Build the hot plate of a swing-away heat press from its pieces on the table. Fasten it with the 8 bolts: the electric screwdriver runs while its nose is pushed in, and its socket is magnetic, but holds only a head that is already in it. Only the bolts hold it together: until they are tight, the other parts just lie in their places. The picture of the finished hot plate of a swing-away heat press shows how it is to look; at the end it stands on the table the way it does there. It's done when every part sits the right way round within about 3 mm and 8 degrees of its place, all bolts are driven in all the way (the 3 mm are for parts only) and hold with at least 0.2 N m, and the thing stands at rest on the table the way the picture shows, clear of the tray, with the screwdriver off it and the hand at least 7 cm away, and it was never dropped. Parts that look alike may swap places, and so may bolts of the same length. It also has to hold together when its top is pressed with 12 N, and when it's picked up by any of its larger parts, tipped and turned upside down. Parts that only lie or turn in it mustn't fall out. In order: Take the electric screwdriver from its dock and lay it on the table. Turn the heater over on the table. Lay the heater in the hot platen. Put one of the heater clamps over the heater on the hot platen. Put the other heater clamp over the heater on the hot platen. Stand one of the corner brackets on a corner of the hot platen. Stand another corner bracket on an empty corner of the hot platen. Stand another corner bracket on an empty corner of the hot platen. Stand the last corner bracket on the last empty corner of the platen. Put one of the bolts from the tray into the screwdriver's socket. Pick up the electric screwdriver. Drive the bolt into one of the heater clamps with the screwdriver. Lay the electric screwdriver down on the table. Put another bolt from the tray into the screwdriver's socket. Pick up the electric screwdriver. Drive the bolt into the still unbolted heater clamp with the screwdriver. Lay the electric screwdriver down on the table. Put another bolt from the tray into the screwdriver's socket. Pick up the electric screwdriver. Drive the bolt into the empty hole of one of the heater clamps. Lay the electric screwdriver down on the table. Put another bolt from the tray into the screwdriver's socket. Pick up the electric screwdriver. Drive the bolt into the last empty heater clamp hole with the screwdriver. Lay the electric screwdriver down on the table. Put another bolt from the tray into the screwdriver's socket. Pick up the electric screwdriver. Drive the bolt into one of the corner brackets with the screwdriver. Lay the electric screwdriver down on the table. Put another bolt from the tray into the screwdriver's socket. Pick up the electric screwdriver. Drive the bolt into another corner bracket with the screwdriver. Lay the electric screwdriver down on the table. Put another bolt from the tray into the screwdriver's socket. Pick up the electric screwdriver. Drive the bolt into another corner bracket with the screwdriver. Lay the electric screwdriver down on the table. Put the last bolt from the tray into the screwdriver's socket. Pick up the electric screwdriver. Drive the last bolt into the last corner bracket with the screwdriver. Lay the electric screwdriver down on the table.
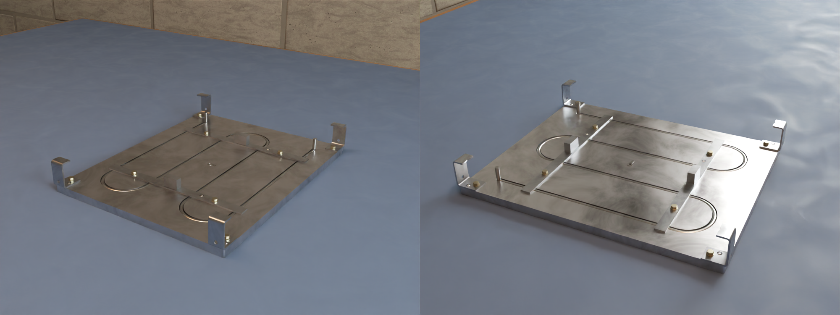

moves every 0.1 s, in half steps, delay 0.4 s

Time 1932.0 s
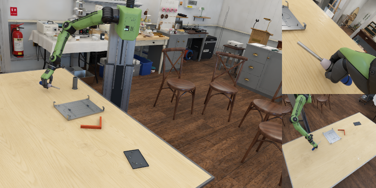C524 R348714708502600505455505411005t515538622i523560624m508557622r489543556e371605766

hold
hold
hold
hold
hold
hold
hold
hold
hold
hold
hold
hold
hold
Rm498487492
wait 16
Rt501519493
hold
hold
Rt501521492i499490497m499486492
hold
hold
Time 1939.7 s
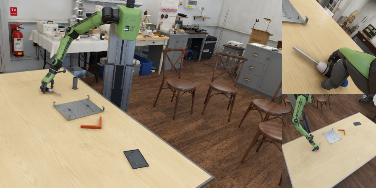C524 R348721708495600505455502411063t515510624i524593625m506583625r490540566e377615768

hold
hold
R501492504
R502478502502500498500
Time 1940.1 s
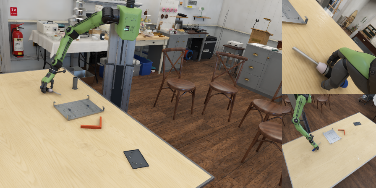C524 R348721707495600504455502411059t515510624i524583625m506584625r490540566e377615767

R500460498504500499500i500501500
R500450498506500499500i501504500
R502452498507500497500i501504500
R502462500507500497500i500503500
R500478502
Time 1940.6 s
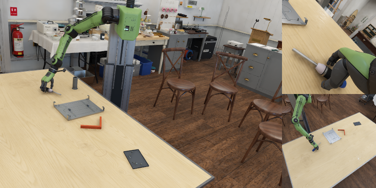C524 R348719707496600505455503411056t515510624i523578625m506583625r490540566e376613767

hold
hold
hold
hold
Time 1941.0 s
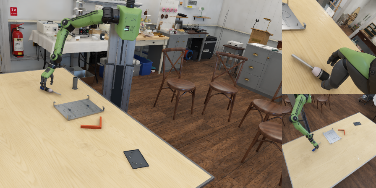C524 R348710707497599510455507411058t515510624i524583625m506583625r490540566e369600764

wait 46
Rt500498500i499503500m500496499
Rt500492501i497510501m499479490
Rt500484500i494515500m499465472
Rt500481499i494515499m500468456
Rt500486498i495512498
Rm501495482
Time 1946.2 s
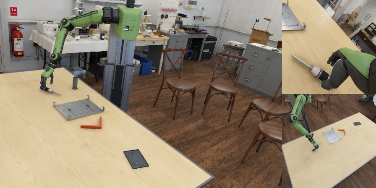C524 R348709707497599510455508411058t515510624i523584625m506582625r490540566e368599763

Rm501498493
Rm500500495
hold
hold
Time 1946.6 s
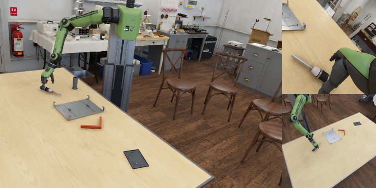C524 R348709707497599510455508411069t515490624i516603625m505544583r490540566e368599763

hold
hold
hold
hold
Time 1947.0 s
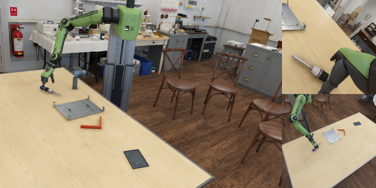C524 R348709707497599510455508411071t515488623i515604624m506544574r490540566e368599763

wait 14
R501494494500496500500t501507501i500493501
R499482482502482500500t501511501i500488501
R501474470500472498500t500514501i499489500
R511478461495468491500t500511497i500494498
R520492467490474486500t500511491i500492489
R529512485487488483500t501513483i501489482
R528522501488498486500i501490485
R518516503t500511491i501491492
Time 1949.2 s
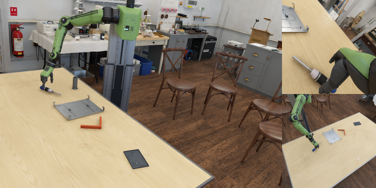C524 R348706704497599510465508407054t516499624i515591626m506544574r490540566e366595760

R506504499496500497500t500510497i501490498
Rt501510499i502489500
R500500500t501509499i501488500
Ri501495500
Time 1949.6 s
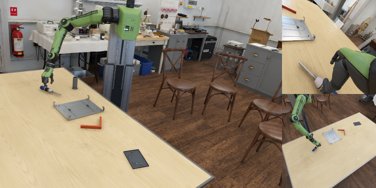C524 R353708700506600502477503403031t517515610i516578609m506544574r490540566e368600762

Ri500495500 B500500502
R507498493t500505500 B500500513
R522492477498494502500t500498499i501494498m500500499r500500499 B500500531
R540486458495488503500t501506496i503488494m501500497r500500497 B500500550
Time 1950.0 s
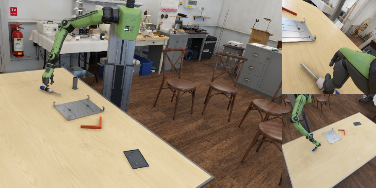C524 R354708699507600501477502403013t517526607i518565608m506544574r490540566e369601762

R551482452493486503500t502513493i504483490 B500500561
R547484461494490501500t502516492i503485491m500500497r500500497 B500500564
R530490481496494501500t499494504i498510506m500500499r500500499 B500500559
R504498501500500500500t499496503i498510505m500500502r500500503 B500500547
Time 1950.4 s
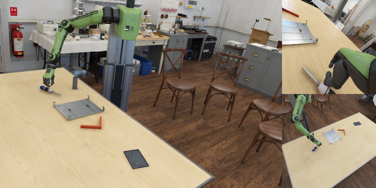C524 R358708693507600500482501402006t517532606i518561608m506543574r490540566e369601757

R477506516502504500500m500499503 B500500529
R453514526506510499500t500499501m500500502 B501500511
R444516531506512499500m500501502 B506500503
R453512526504510499500 B514500504
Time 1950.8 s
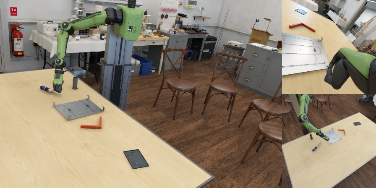C524 R385705666506600498507497400000t518538603i520550603m506543570r490540563e375601736

R478506512t500500501 B523500509
R503502496 B531500513
R514498490500498502500 B539501517
R516496491 B546501520
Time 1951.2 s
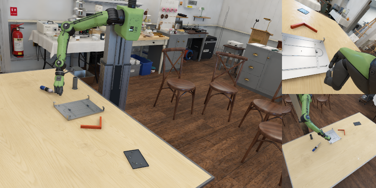C524 R384707664506600501507500400003t518534606i518560608m507543573r490540566e378601730

R514496492500498500500 B552501521
R509496493500498500500 B558501523
R509496493498498500500 B563501526
R512498492 B567502529
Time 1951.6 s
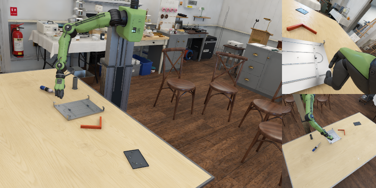C524 R392708652506600502508501400003t518534607i518560608m507544574r490540566e386601717

R513498494498498500500 B570502530
R511496496 B573502530
R504498501500498502500 B574502530
R502498500 B574502531
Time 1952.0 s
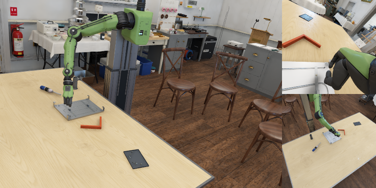C524 R415707624506600501516500401003t518534607i518560608m507544574r490540566e402601689

R502498498 B574502531
R502498500 B572502530
B569502529
R497500504 B565502527
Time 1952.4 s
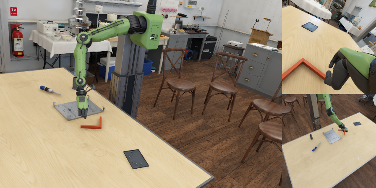C524 R446707592506600501526500404003t518534607i518560608m507544574r490540566e426601657

R493502505 B560502524
R491502505500502500500 B554501522
R489502504 B549501519
R487502506502502500500 B542501517
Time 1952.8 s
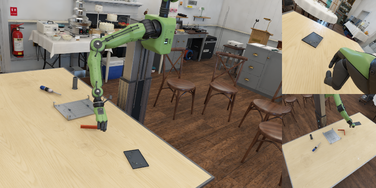C524 R478707563505600502535500406003t518534607i518560608m507544574r490540566e452601626

R489502504502502498500 B534501515
R487502504 B526501510
R485502506500504500500 B518500506
R481504507502504500500 B509500502
